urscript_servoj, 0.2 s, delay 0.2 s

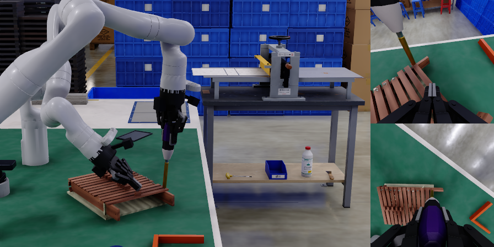R joints 5 45 -39 63 22 81 -3, 569 -97 223, -7 5 -100, 57 -82 -8, 34. L joints 56 52 -20 94 -95 -57 55, 464 -139 86, 71 0 -70, -9 -99 -9, 0. Camera 585 -1731 669, 2 97 -24, 100 -2 0
servoj([0.0840, 0.7918, -0.6741, 1.1045, 0.3868, 1.4163, -0.0595]) # right
rq_move(155) # right
servoj([0.9771, 0.9075, -0.3575, 1.6468, -1.6597, -0.9877, 0.9639]) # left
rq_move(255) # left

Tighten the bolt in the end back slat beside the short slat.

servoj([0.0859, 0.7937, -0.6714, 1.1116, 0.3900, 1.4102, -0.0636]) # right
rq_move(184) # right
servoj([0.9759, 0.9151, -0.3568, 1.6459, -1.6576, -0.9830, 0.9633]) # left
rq_move(254) # left
